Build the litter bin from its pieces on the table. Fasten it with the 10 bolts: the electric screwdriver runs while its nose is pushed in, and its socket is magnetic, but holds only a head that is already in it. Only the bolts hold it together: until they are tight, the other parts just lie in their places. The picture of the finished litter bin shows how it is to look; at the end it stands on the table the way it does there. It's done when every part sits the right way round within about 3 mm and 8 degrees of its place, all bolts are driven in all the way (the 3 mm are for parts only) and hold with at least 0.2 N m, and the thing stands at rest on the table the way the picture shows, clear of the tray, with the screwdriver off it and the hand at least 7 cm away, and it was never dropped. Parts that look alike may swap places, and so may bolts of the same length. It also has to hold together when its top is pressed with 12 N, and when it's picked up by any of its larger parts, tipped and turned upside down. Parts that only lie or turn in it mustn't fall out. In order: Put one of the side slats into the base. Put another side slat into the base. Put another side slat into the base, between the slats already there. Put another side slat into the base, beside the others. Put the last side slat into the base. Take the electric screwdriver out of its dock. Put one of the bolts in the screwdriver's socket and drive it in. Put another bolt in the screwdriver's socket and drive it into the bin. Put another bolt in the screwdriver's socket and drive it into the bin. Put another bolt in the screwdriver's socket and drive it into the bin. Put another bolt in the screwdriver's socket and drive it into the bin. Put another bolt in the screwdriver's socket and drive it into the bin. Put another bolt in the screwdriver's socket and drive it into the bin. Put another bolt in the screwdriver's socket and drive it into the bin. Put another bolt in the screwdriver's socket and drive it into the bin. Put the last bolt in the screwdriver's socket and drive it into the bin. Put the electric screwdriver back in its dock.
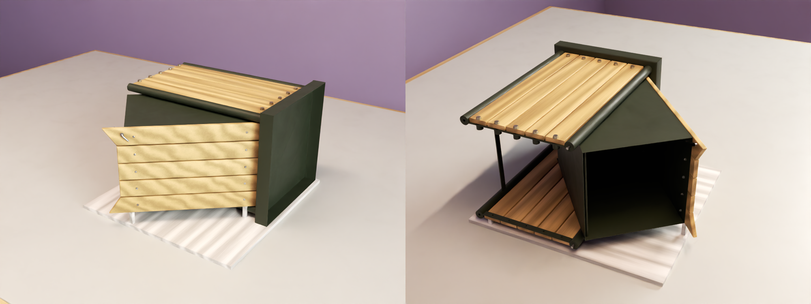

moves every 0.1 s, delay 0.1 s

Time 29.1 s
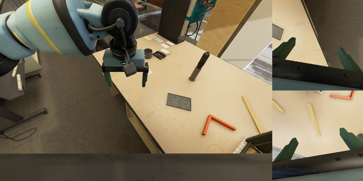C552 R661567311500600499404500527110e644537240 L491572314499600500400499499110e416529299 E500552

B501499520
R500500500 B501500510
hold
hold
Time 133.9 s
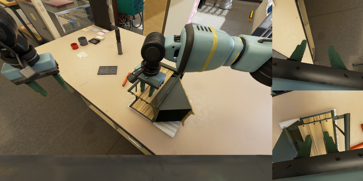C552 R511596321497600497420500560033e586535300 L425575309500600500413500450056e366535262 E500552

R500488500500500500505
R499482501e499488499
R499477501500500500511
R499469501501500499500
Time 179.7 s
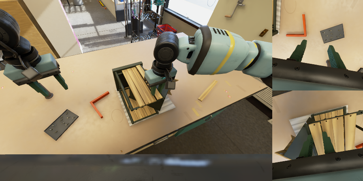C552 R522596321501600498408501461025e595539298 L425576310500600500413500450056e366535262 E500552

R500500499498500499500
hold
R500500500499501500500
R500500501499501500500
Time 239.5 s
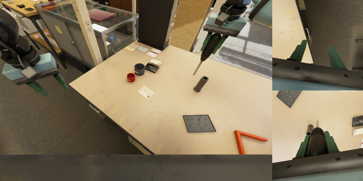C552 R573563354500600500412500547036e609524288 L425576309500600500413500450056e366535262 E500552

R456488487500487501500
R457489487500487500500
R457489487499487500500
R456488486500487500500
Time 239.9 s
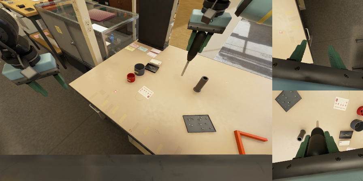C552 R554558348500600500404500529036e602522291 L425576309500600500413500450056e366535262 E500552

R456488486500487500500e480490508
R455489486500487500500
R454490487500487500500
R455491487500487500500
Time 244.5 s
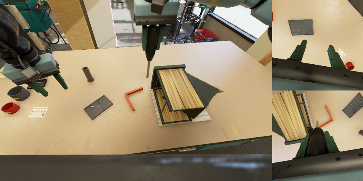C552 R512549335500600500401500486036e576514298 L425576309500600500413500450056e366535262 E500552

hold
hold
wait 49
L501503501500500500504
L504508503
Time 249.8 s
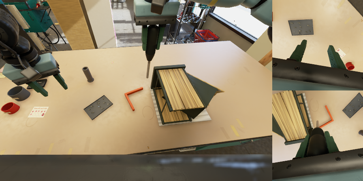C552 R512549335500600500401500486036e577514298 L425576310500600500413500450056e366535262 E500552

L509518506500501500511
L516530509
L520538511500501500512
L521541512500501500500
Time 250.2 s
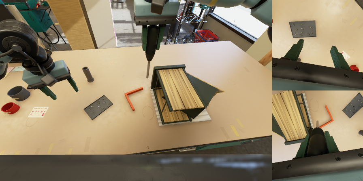C552 R512549335500600500401500486036e577514298 L430586313500600499413499451078e368538265 E500552

L520542512500501500512
L520543513500502500500e516515518
L520543514501502500511
L518542513
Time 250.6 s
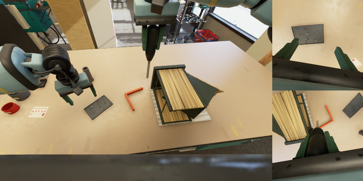C552 R512549335500600500401500486036e577514298 L439605319499600499412499453102e375545274 E500552

L514536510500501500504
L510524506
L506513502
hold
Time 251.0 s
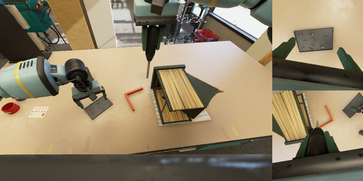C552 R512549335500600500401500486036e577514298 L444619322499600499411499454110e381552280 E500552

hold
L500500500
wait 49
L500500500500499500500
L499500500500495500500
L499499500500490500492
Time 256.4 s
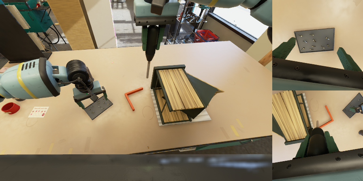C552 R512549335500600500401500486036e577514298 L445619323499600499411499454110e382553280 E500552

L499499501500481500500
L498499501500472500492
L497500502500467500500e498499499
L497500502501466500493
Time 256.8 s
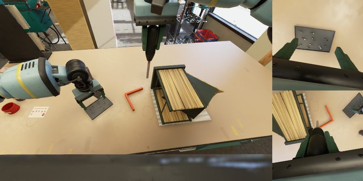C552 R512549335500600500401500486036e577514298 L444619323499600499428499431097e382554280 E500552

L498500502501465500500
L498501501500465500494
L498502502500465500500
L498501502500465500494
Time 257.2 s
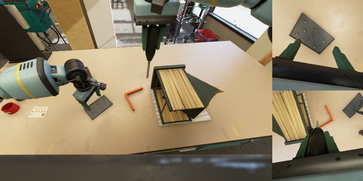C552 R512549335500600500401500486036e577514298 L443619323500600499473499404084e381554279 E500552

L498501502500465500500
L497501502500466500494
L497501502500466500500e499499499
L498500501500465500493
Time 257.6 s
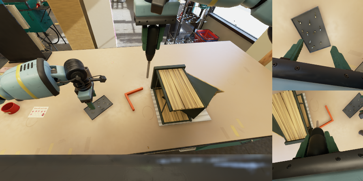C552 R512549335500600500401500486036e577514298 L442620324500600499531499405072e381555279 E500552

L498500502501465500500
L498501502500465500494
L498501501500465500500
L498501501500465500494
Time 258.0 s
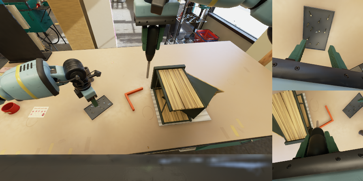C552 R512549335500600500401500486036e577514298 L441620325500600499576499434059e381557278 E500552

L498502501500465500500
L498502501500465500494
L498501501500465500500e500501500
L498501501500465501494
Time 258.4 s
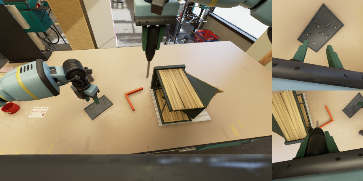C552 R512549335500600500401500486036e577514298 L440621325500600500597500476047e381559278 E500552

L498501502500465500500
L498502501500465500493
L498502501500465500500
L499502501500465500494
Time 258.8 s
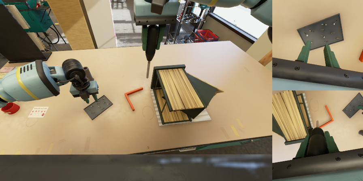C552 R512549335500600500401500486036e577514298 L440621325500600500594500535034e381560277 E500552

L499502501500465500500e500501500
L499502501500465500494
L498501501500465500500
L498501501500466500494
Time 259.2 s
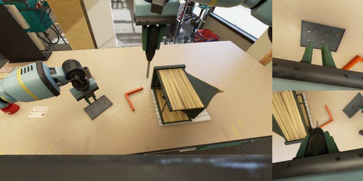C552 R512549335500600500401500486036e577514298 L439622326500600500568500573022e381560277 E500552

L499502501500465500500
L499502501500465500494
L499502501500465500500
L498504501500467500500
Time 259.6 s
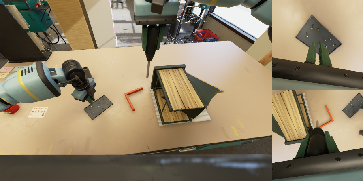C552 R512549335500600500401500486036e577514298 L439623327500600500521500598010e381563276 E500552

L495514503500477500500
L493524505500487500500e502506499
L496524503
L499516501500499500500
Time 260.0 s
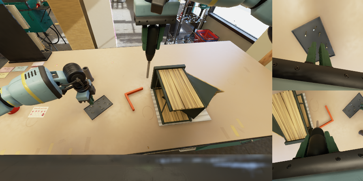C552 R512549335500600500401500486036e577514298 L437630329500600500484500599010e381566275 E500552

L500509499
L500502499
hold
hold
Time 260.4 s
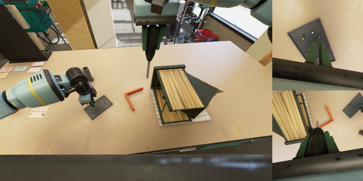C552 R512549335500600500401500486036e577514298 L437633329500600500484500599010e382567275 E500552

hold
hold
hold
L500500500
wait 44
L499505500500502500500
L497510499500505500500
L497512498500506500500
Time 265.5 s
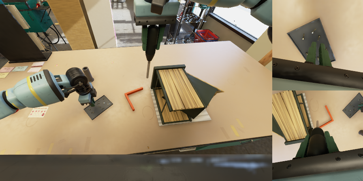C552 R512549335500600500401500486036e577514298 L437634329500600500485500599010e382567275 E500552

L497510499501505500500
L498508499
L499506500
L500504500
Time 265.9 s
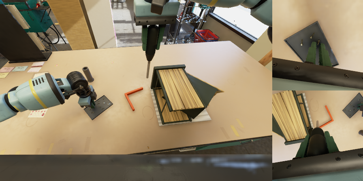C552 R512549335500600500401500486036e577514298 L435639328500600500492500600010e382569274 E500552

hold
hold
L500500500500500500490
hold
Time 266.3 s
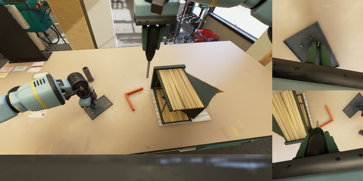C552 R512549335500600500401500486036e577514298 L435640328500600500492500600010e382569274 E500552

hold
hold
hold
hold
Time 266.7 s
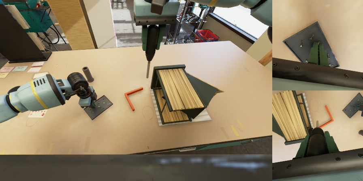C552 R512549335500600500401500486036e577514298 L435640328500600500492500600001e382569274 E500552

hold
hold
hold
hold
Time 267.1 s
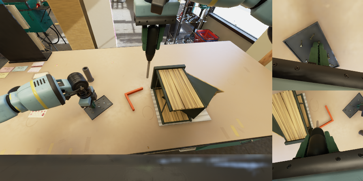C552 R512549335500600500401500486036e577514298 L435640328500600500492500600002e382569274 E500552

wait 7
L500499500
R501499499 L500495500
R503500498500501500500 L500488501
R504500497 L503480502
R504499497500501500500 L508474501500501500500
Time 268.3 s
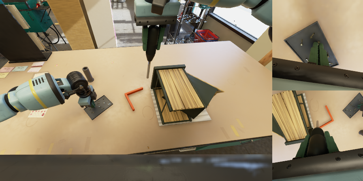C552 R512549335500600500401500487036e577514298 L435637328500600501492499600002e381568274 E500552

R503499498 L513476501500510496500
R501499499500501500500 L515483501501522490500
L518488501502529486500
L521489502504531484500
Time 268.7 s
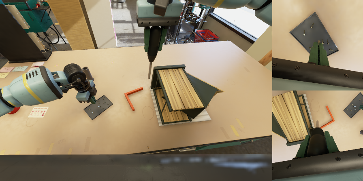C552 R514549334500600500401500488036e579514298 L440628329507600501509499600002e381565275 E500552

L523490502506531484500
L524490501508531484500
L525490500510530484500e499502498
L525490500512529484500
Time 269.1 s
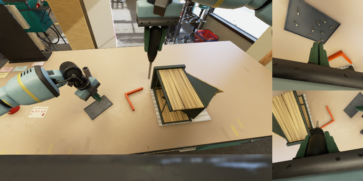C552 R513549334500600500401500488036e579514298 L451622329533594500555480581002e380567274 E500552

L525490500514529485500
L525490501515528484500
L525489502517527484500
L525488502518526484500
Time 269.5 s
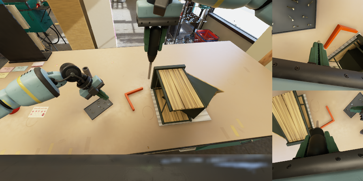C552 R513549334500600500401500488036e579514298 L461618329552585500574455550002e380569273 E500552

L525488502520525484500
L524490501522524484500
L524491500523522485500
L523489500524521484500
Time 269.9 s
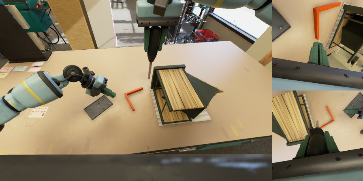C552 R513549334500600500401500488036e579514298 L473613330573568500568427497002e384576272 E500552

L523488501525519484500
L524488501526518484500
L524488502528516484500
L523489502529514484500
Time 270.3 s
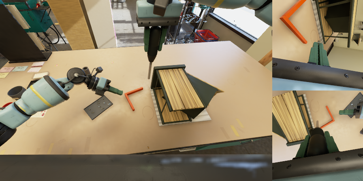C552 R513549334500600500401500488036e579514298 L482609331586552499546423456002e387582271 E500552

L523489502529513484500
L523489502530511484500
L523489501531509484500
L523489500531508485500
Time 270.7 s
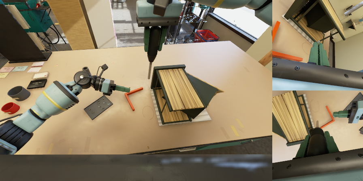C552 R513549334500600500401500488036e579514298 L492604332595530499517443419002e395592270 E500552

L524488500531506485500
L523488500531504484500
L526491500525502487500
L532493501515500492500
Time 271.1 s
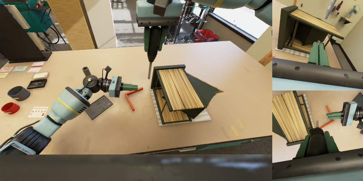C552 R513549334500600500401500488036e579514298 L502599332600507499500485401002e408602267 E500552

L529495501507500497500
L520498500503500499500
L509499500
hold
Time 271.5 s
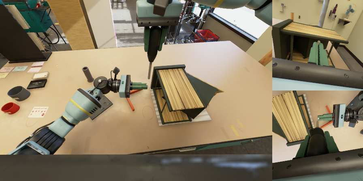C552 R513549334500600500401500488036e579514298 L514597333600499499499500400002e418604269 E500552

hold
L500500500
hold
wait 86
L500499500500500500508
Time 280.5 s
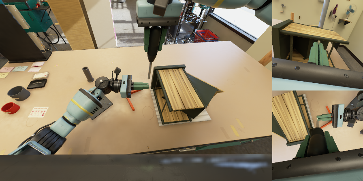C552 R513549334500600500401500488036e579514298 L514597333600500499499500400002e418604269 E500552

L500495501
L500490501
L500486502
L500484502
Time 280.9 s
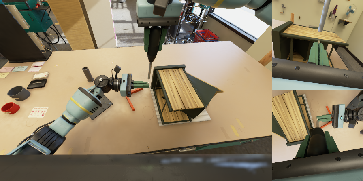C552 R513549334500600500401500488036e579514298 L514594333600500499499500400002e417604270 E500552

L500486501
L500490500
L499493500
L499494500
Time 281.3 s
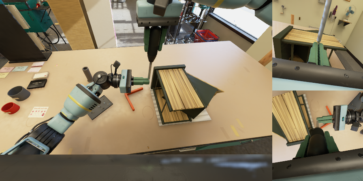C552 R513549334500600500401500488036e579514298 L514589334600500499499500400002e416602272 E500552

L500493500
L501492500500500499508
hold
L500495500
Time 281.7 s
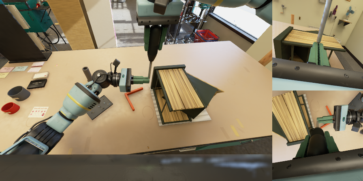C552 R514548334500600500401500488036e579514298 L514587334600501499499500400002e416601272 E500552

hold
hold
hold
L500498500
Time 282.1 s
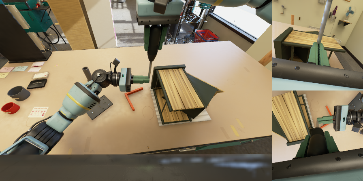C552 R513548334500600500401500488036e579514298 L514587334600500499499500400003e416601273 E500552

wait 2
L501498500
hold
L500499500
L500501500
L500501500
L500500500
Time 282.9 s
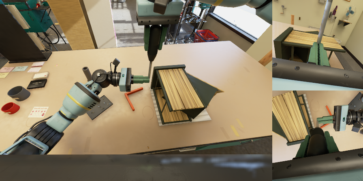C552 R514548334500600500401500488036e579514298 L514587334600500499499500400002e416601273 E500552

hold
hold
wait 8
L500500500500500500515
L500501500500500500507
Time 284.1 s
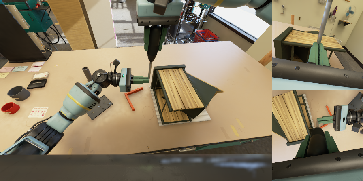C552 R513549334500600500401500488036e579514298 L514587334600500499499500400003e416601273 E500552

L500501500
hold
L498502500
L492503500
